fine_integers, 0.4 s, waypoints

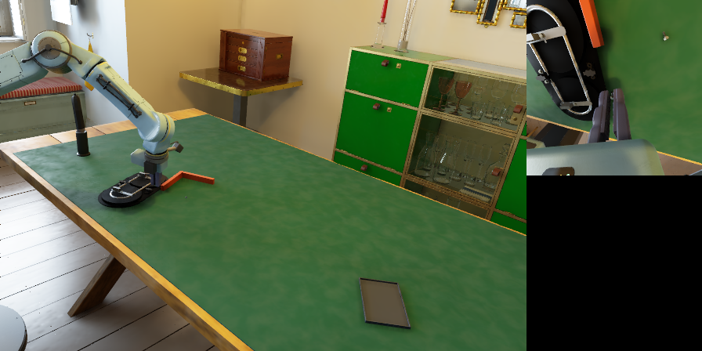R 559 -359 64, 10 18 -98, 39 -91 -13, 6. Base. Camera -98 -1344 640, 69 59 -42, 67 -73 8
55927,-35943,6441,-29151,-5875,-2046,573,0,0,0

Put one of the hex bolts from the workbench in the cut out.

57627,-32180,6089,-29097,-5111,2328,9,0,1,0
